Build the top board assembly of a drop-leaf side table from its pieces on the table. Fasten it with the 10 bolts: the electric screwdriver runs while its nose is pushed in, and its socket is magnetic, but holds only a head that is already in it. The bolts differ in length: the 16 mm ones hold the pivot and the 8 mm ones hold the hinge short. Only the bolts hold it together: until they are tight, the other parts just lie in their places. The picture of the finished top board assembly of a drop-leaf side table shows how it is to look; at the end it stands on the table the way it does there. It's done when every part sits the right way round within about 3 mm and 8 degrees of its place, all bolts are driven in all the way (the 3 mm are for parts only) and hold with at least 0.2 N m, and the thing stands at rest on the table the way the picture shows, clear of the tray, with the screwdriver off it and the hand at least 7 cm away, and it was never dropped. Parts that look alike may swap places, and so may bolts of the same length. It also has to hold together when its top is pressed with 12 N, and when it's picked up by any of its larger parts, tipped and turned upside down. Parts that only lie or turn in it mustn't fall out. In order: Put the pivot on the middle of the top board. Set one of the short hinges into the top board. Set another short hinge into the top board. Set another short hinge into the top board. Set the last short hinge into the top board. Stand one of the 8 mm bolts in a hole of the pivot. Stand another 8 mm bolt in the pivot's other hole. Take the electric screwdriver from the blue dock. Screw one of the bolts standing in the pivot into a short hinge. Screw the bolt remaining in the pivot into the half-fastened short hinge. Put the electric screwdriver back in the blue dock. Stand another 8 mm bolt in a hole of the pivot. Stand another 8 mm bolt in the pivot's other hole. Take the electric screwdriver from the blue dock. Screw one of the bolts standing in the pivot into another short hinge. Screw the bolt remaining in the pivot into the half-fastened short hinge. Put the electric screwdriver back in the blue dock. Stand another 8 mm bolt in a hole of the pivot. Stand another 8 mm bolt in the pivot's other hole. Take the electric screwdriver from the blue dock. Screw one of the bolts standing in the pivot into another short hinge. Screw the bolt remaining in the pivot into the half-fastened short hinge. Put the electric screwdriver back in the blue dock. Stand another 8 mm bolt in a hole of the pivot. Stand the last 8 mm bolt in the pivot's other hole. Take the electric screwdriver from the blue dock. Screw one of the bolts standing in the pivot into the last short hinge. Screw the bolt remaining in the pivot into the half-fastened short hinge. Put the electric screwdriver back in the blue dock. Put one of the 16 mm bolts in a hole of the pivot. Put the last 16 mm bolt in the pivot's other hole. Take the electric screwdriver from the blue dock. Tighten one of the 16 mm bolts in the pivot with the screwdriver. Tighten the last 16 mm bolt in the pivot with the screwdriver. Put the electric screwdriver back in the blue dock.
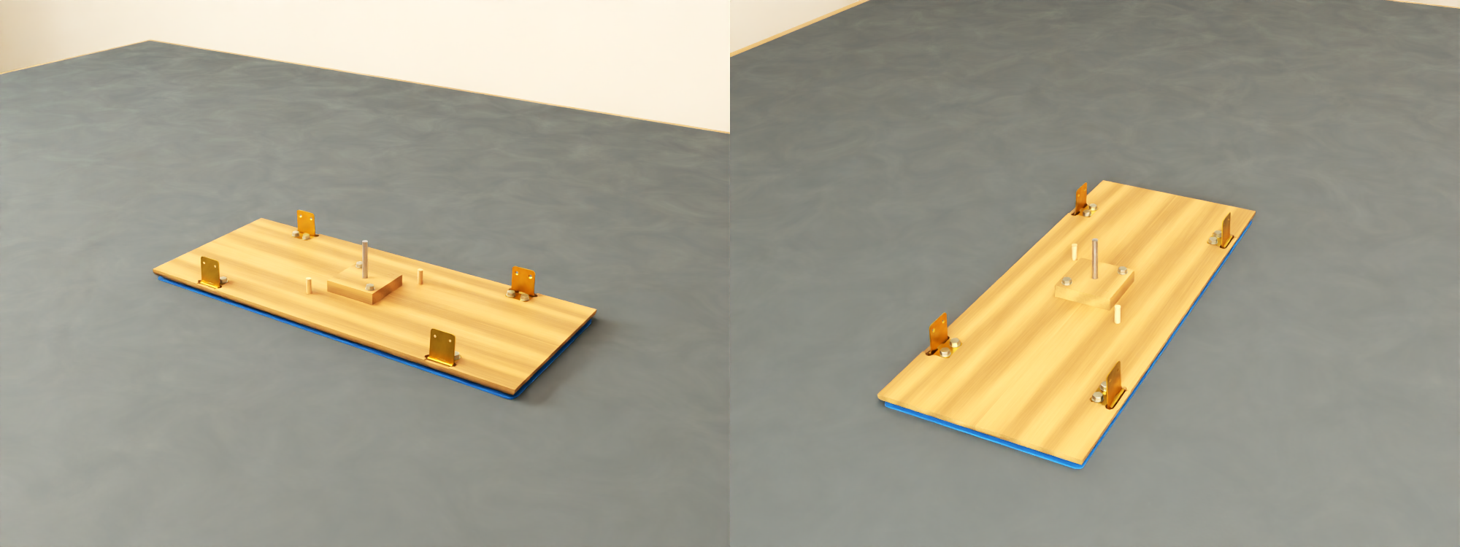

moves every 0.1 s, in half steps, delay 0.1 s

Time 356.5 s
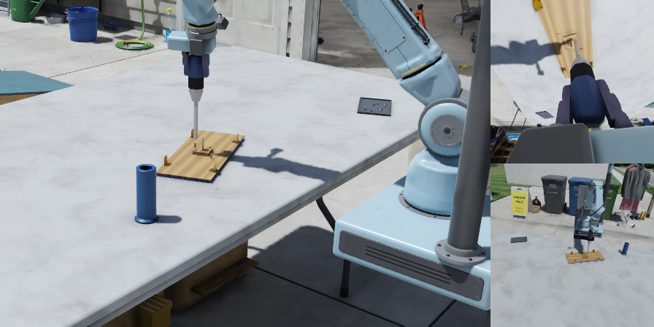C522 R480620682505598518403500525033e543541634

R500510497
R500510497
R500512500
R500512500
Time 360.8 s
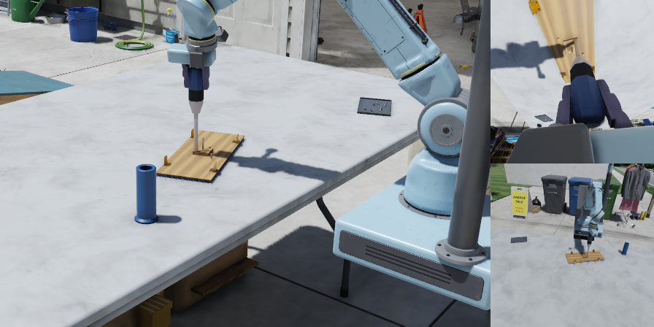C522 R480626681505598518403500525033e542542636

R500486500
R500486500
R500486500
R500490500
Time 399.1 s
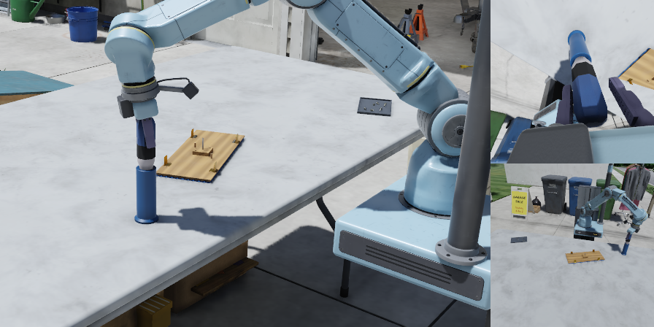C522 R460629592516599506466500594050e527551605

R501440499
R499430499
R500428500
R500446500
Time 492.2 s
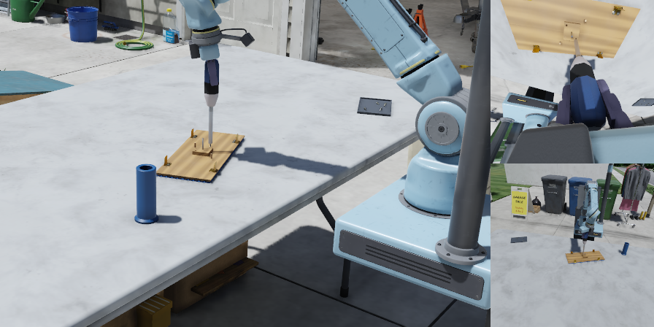C522 R486623683517598502491500600033e544544645

R475454479500510500500
R452470455500518500500
R435486440500524500500
R434494439501528501500
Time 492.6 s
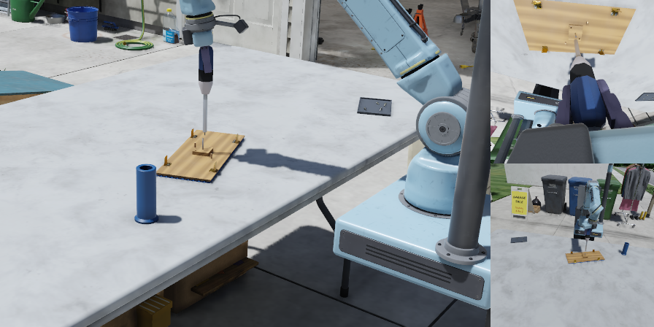C522 R481616678517598500498500600033e542544642

R436498444501526501500
R445502450500522500500
R456510459500520500500
R466520466500514500500
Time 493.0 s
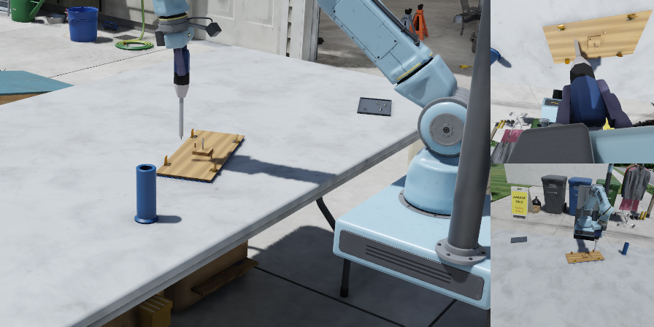C522 R467615666517599497517500599033e533550637

R478524480500508500500
R489522491500506500500
R496512498
hold
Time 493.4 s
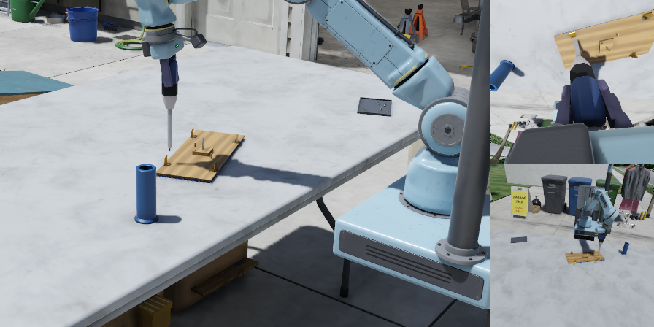C522 R462621661517599496525500597033e529555636

hold
hold
hold
hold
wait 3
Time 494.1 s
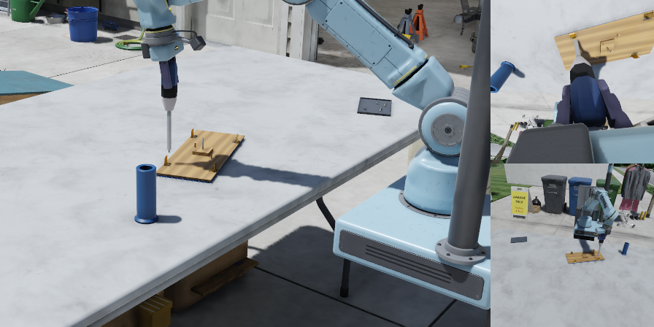C522 R462621661517599496525500597033e529555636

hold
R501500499
R501504499
R501508499
R500510500
R499510499
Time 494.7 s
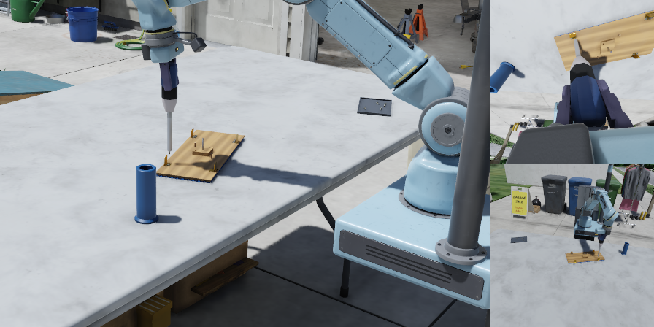C522 R462622661517599496525500597033e529555636

R500510497
R500510497
R499510501
R499510501
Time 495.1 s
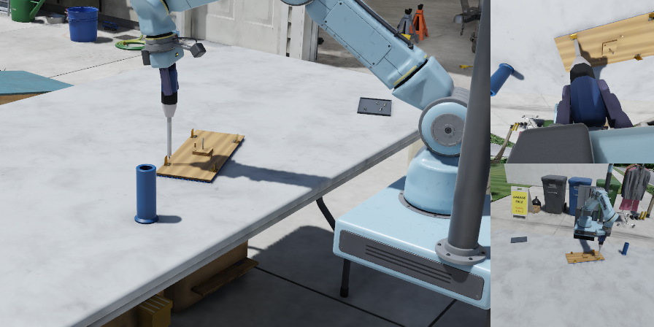C522 R462625660516599496525500597033e528556636

R500508500
R500506500
R501504501
R501504501
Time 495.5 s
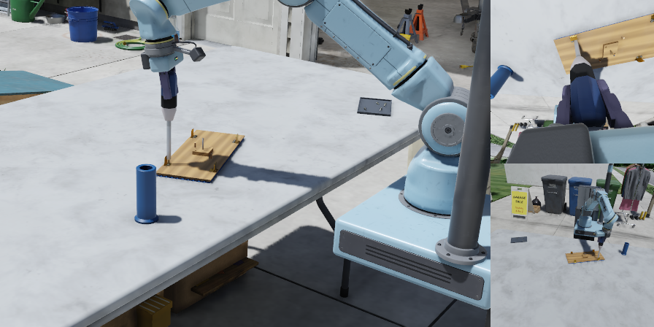C522 R462627660517599496525500597033e528556636

hold
hold
hold
hold
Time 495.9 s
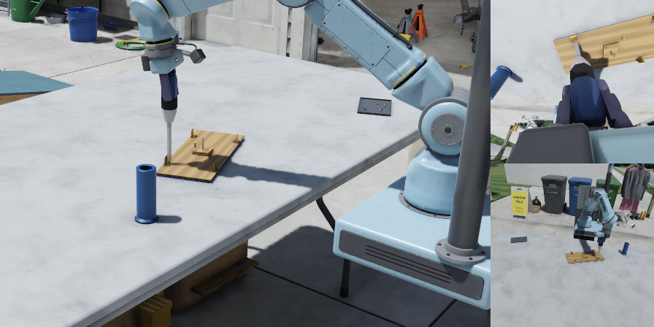C522 R462628660517599496525500597033e528556636

hold
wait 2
R501500499
R501502499
R501504499
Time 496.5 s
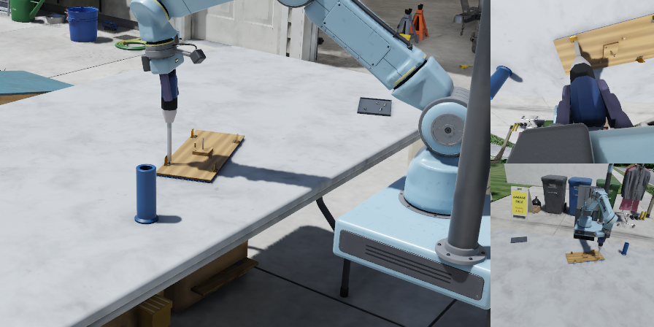C522 R462628660517599496525500597033e528556636

hold
R500502500
R500502500
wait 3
R500500500
R499500501
hold
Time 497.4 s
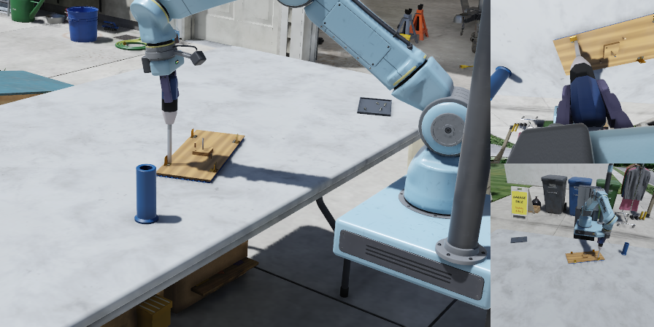C522 R462629660517599496525500597033e528556636

hold
R500500497
R501498499
hold
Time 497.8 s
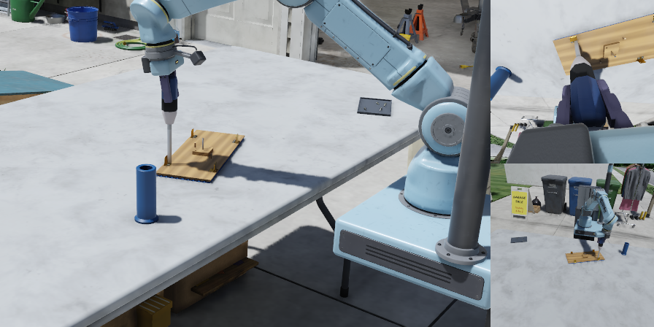C522 R462629660517599496525499597033e528556636

R503500500
hold
R501500501
R500500503
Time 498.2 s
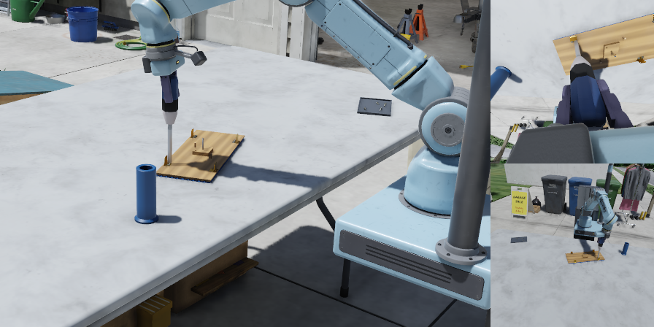C522 R463629660516599496525499597033e528556636

R499498501
R497500500
hold
hold
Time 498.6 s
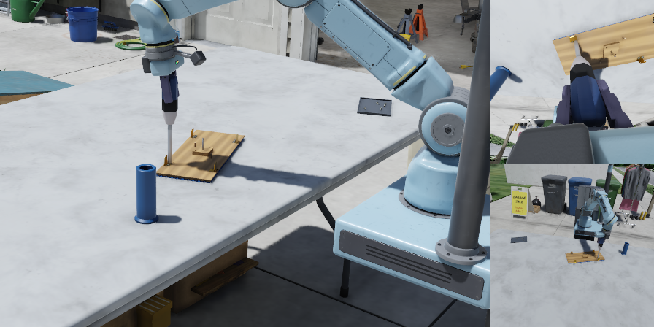C522 R462629660517598496525500597033e528556636

hold
R500500500
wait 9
R500504500
R500508500
hold
R500508500
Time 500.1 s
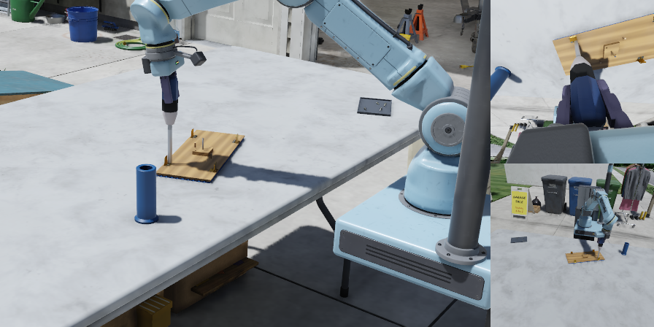C522 R462629660517599496525500597033e528556636

R500508500
hold
R500508500
R500510500
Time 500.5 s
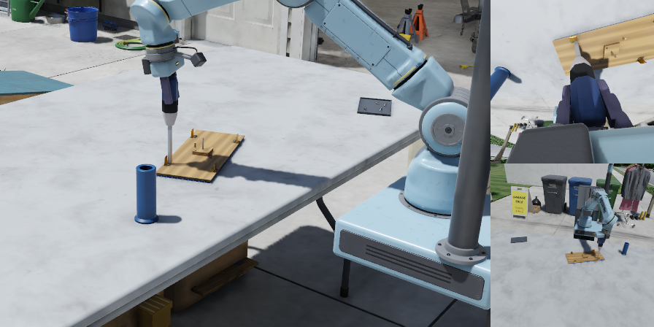C522 R462630660517599496525499597033e528556636

hold
hold
R500510500
hold
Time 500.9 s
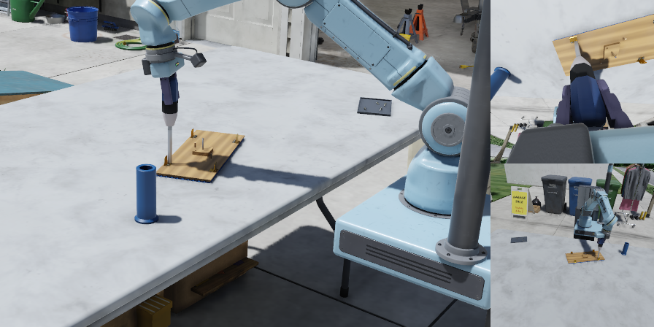C522 R462630660517599496525499597033e527556636

hold
hold
R499510501
hold
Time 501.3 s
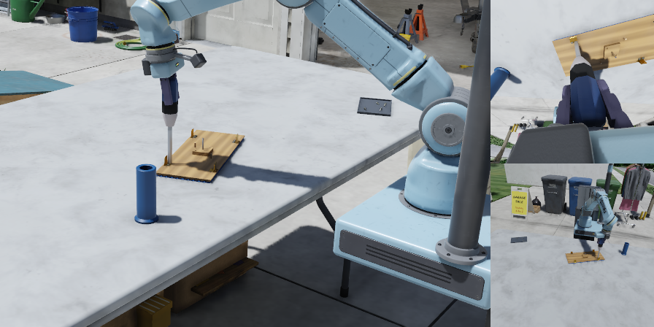C522 R462630660517599496525499597033e527557636

hold
R500510500
hold
hold
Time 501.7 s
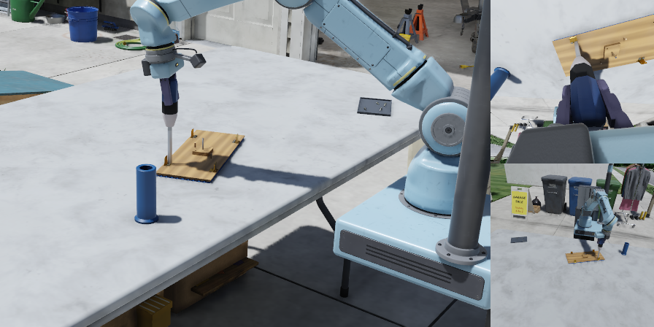C522 R462630660517598496525499597033e527557636

hold
hold
R500510500
hold
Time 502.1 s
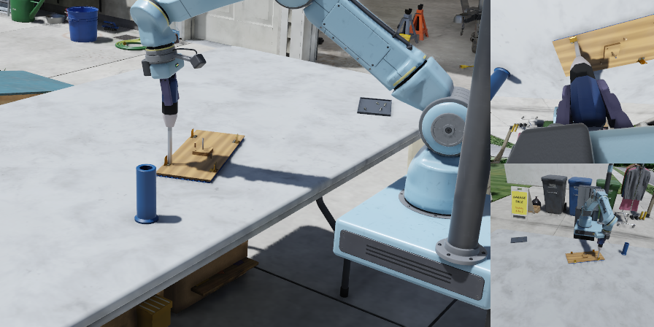C522 R462630660517598496525499597033e527557636

hold
hold
R500510500
hold
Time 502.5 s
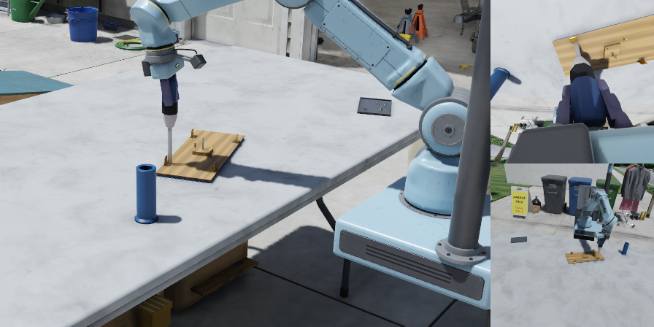C522 R462631660517599496525499597033e527557636

hold
R499510501
hold
hold
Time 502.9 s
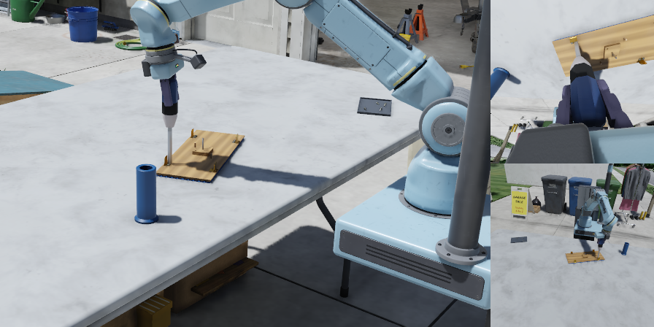C522 R462631660517598496525499597033e527557636

R500510500
hold
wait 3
R500508500
R500488500
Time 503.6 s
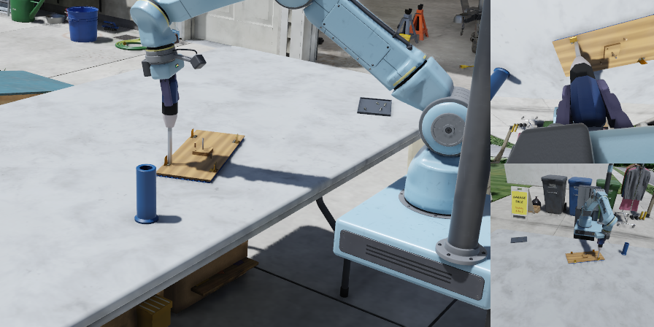C522 R462631660517599496525499597033e527557636

R500464500
R499440487500496500500
R499422470500490500500
R499434446500486500500
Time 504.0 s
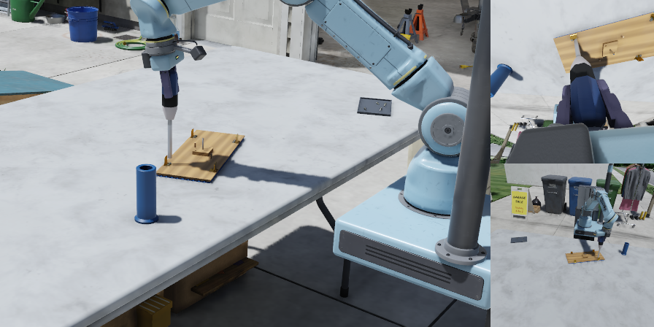C522 R462624660517598496524500597033e529555635

R498452431500482500500
R497466418500480500500
R497470409500480500500
R497472407500478500500
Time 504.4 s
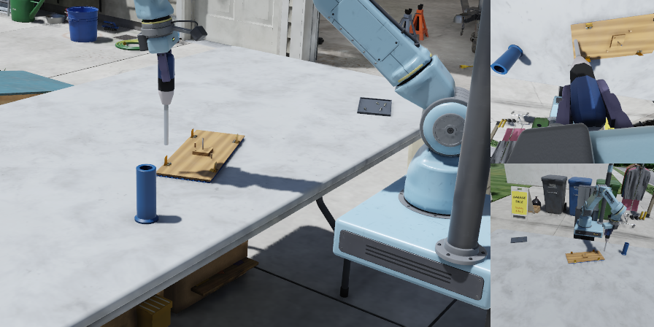C522 R462612645517599498512500599033e532549628

R497474407500476500500
R496472408500476500500
R494468412500478500500
R492464419500478500500
